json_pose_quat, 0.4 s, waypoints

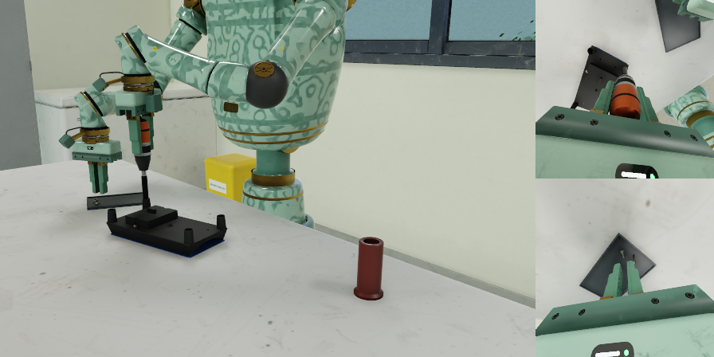R 456 -140 42, 0 0 -100, 51 -86 0, 10. L 434 54 174, -1 1 -100, -86 -50 1, 36. Base. Camera 968 1070 395, -64 -72 -25, -75 66 0
{"right": {"position": [0.456, -0.140, 0.042], "rotation": [0.001, 0.964, 0.264, -0.001], "gripper": 0.010}, "left": {"position": [0.434, 0.054, 0.174], "rotation": [0.000, 0.867, -0.499, -0.006], "gripper": 0.036}, "base": [0.000, 0.000, 0.000]}

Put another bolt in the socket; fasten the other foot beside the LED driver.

{"right": {"position": [0.456, -0.139, 0.042], "rotation": [0.001, 0.964, 0.264, 0.000]}, "left": {"position": [0.433, 0.055, 0.173], "rotation": [0.000, 0.867, -0.499, -0.005], "gripper": 0.027}}
